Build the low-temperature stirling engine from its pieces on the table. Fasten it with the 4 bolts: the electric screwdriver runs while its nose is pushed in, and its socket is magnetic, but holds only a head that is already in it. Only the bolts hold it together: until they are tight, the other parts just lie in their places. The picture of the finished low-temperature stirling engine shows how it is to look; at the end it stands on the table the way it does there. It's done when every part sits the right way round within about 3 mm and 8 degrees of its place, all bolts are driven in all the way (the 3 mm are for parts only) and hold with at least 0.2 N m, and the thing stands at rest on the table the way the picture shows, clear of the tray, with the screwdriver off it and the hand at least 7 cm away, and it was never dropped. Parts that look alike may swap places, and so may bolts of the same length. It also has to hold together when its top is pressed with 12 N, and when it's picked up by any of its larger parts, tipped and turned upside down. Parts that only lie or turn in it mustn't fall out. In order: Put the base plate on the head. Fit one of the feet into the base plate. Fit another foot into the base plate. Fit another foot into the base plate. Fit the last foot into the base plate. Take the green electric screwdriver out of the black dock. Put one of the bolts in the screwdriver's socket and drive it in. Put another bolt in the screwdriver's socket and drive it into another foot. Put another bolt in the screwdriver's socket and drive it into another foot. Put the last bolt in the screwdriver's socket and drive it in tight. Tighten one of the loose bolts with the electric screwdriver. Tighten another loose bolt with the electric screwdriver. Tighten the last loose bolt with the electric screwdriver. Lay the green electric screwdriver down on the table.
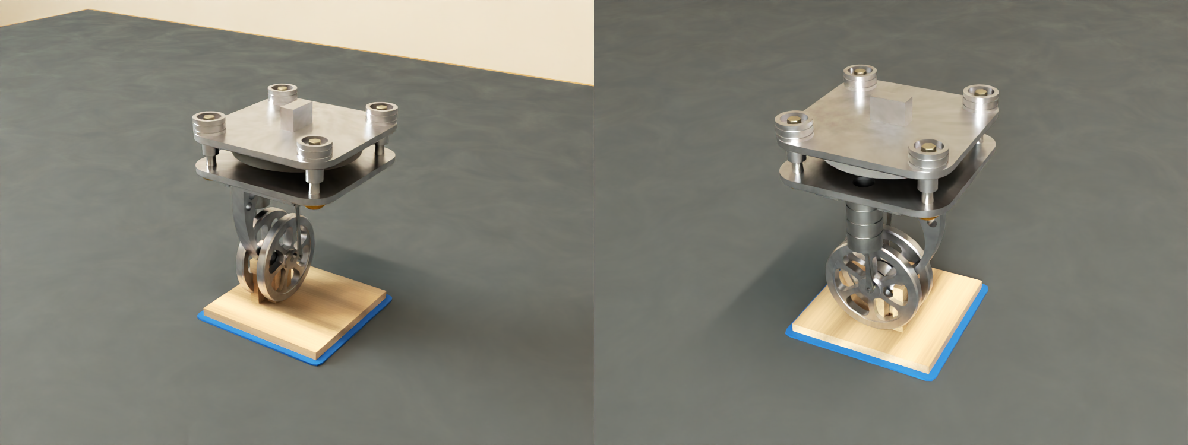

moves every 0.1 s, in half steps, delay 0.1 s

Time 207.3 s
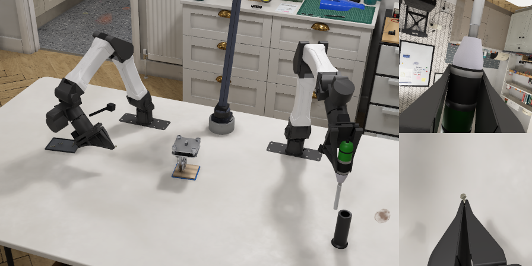C532 R436766654559576473491474404002 L597718557499541409600501500036

R605452488502498452500 L382412497471534501500
R601448493505500451500 L382412504470534503500
R601446497510500447500 L383410509470534503500
R594444497511500448500 L384410515469534504500
R582448502514498452500 L383410521471536505500
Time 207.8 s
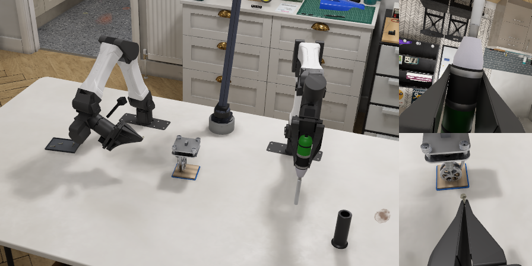C532 R461754651586546476482483403002 L569716561473539412596502472036

R564456503514498459500 L384412527470536507500
R547468504512500470500 L385412532471536508500
R529480502510500480500 L388412539470536510500
R515490502 L390412544470534510500
L391412550472534511500
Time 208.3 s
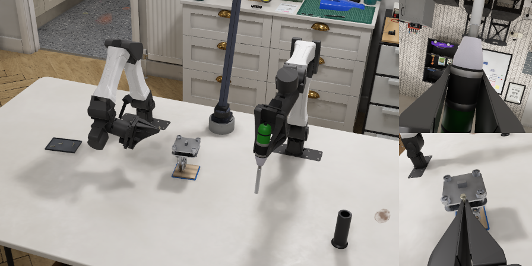C532 R473746652595524480480497402002 L542712570448536423583503445036

L392414555473536514500
L399414559473536514500
L403412564472536515500
R502498501499500497500 L405412568473536516500
L409412573473536516500
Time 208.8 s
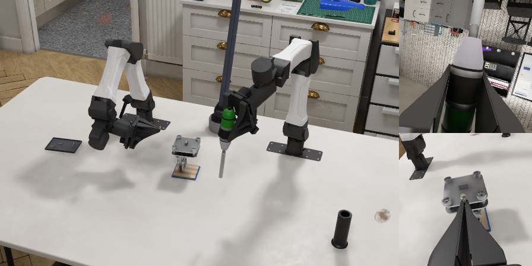C532 R473746652595523480480498402002 L518709586427533440564503423036

L413412575475536517500
L417410583475536517500
L421410588476536520500
L426414593477538521500
L429416595477538521500
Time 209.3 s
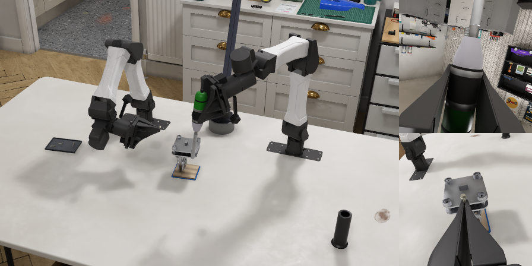C532 R473746652595523480480497402002 L499706606412530464539503408036

L436418599479538522500
L441416605478538524500
L448414609480538525500
L454416611480536525500
L461420608482536524500
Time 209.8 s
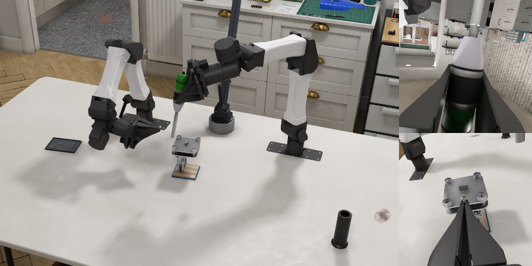C532 R473746652595523480480497402002 L486703631404526492509501400036

L469426599484532525500
L475432581485528524500
L482438559485520524500
L488442535488512523500
L491448518488506523500
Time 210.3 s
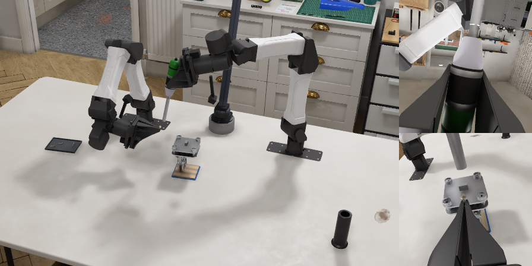C532 R473746652595523480480497402002 L480701651403523512488500401036

L495448508
L495444504
L496438502
hold
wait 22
L496438502
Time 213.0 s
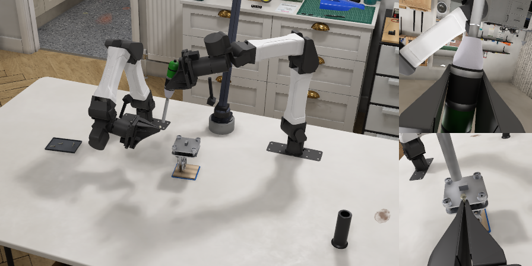C532 R473746652595523480480497402002 L479703652404523513487500401036

L495440504
L495444504487502525500
L494444506
L492446505
L492446505487502525500
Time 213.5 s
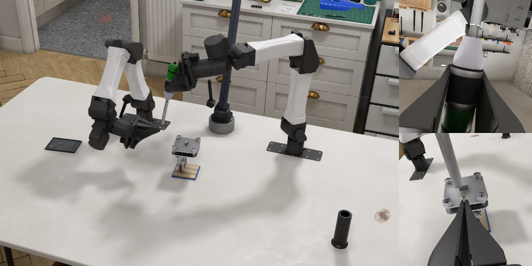C532 R473746652595523480480497402002 L479706652403522513487500401036

L494444501
L494444501
L493442503
R500498500 L494442501
R500496500501502498500 L497444501488500519500
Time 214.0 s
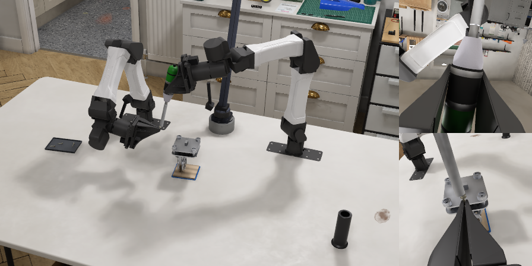C532 R473746652595523480480497402002 L478708653403521513486499401036

R503494499500502496500 L497450501
R503490499 L499454502492502516500
R499486497 L499456502493502515500
R499484497497502493500 L498460503
R500482496 L498464499494500513500
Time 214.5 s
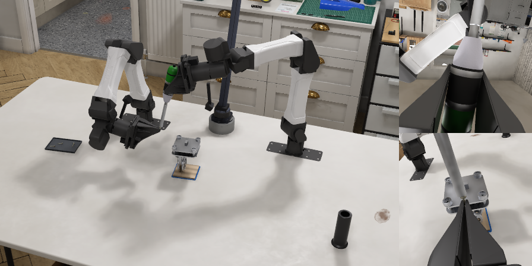C532 R473746652595523480480498402002 L478708652403522513487498401036

L496464502495500511500
hold
R500482496 L497466498
hold
L493464503
L493464500
L492462497
L491462499
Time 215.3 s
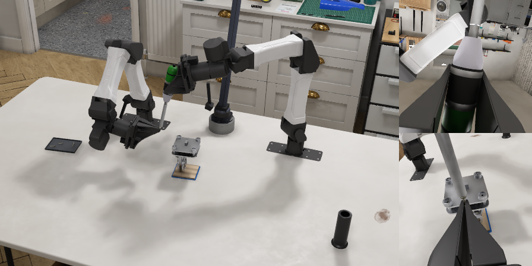C532 R473746652595523480480498402002 L478708652403522513487498401036

hold
L489460498494502510500
L486460496495502508500
L483460494497500505500
R499480494 L480462497496500502500
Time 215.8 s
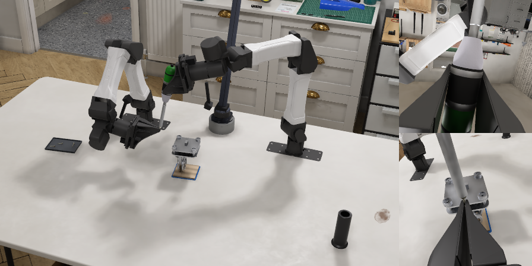C532 R473746652595523480480498402002 L476708652404524513486500401036

R499480494497504493500 L480462494497500501500
R500480496 L482468496498498499500
R502482497 L483472497500494500500
R502482497498502492500 L488474497499486502500
L489474498500480504500
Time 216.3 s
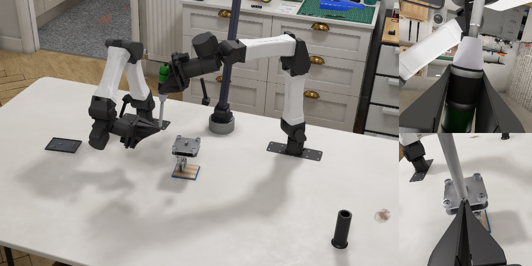C532 R473745652595522479479498402002 L474707651406532511490503401036

L492472497499476506500
R499480494 L493470496499476509500
L496470500498482511500
L496470500498488511500
hold
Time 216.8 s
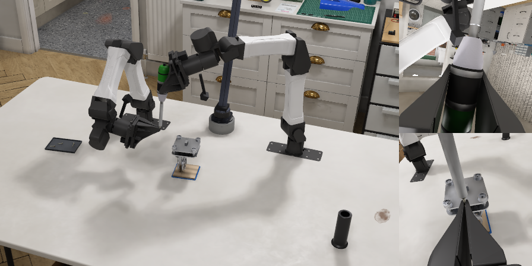C532 R473745652595522479479498402002 L473707651406534494508505400036

hold
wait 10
L494470501495498511500
L494470501496494510500
L496472500496488510500
L496472500499482509500
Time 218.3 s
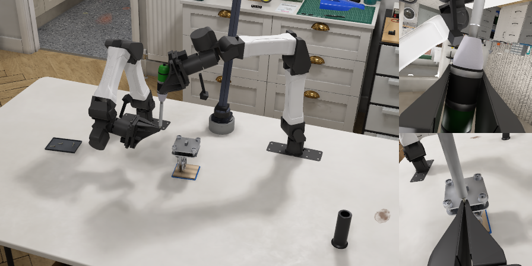C532 R473745652595522479479498402002 L473707651406534491511505401036

L495472497499478509500
L497472498499476509500
L497472498498478511500
L498472499498484511500
L497472498498490511500
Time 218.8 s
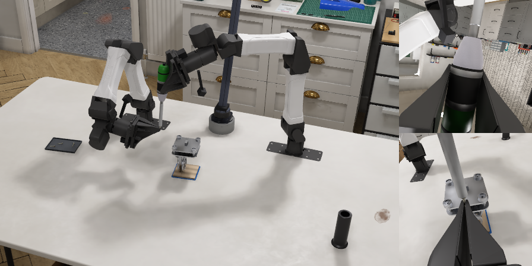C532 R473745652595522479479498402002 L473707650410535475528506404036

hold
hold
hold
L497472501
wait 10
L496472500498498511500
L496472500499494509500
L494474499499488509500
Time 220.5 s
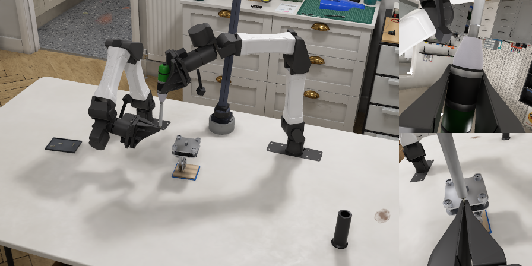C532 R473745652595522479479498402002 L473707650411535472532506406036

L495474497500482507500
L493474496500478507500
L493476496500476507500
L495476497499478509500
L495474497499482509500
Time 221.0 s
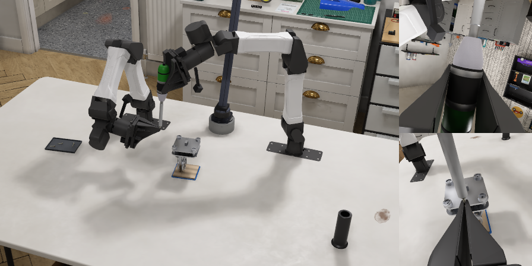C532 R473745652595522479479498402002 L473707650416537459546507411036

L495474497499488509500
hold
L496474500
hold
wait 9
L494476499499496509500
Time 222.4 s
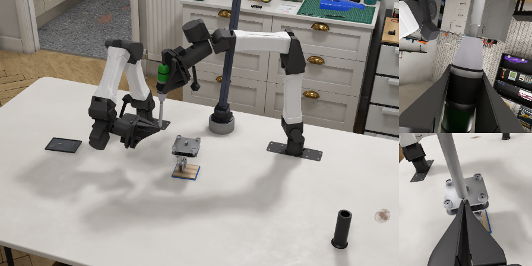C532 R473745652595522479479498402002 L473707649420537453553507416036

L494476499499492509500
L495476497499488509500
L495478497502482508500
L493478496502476508500
L495478497500474507500
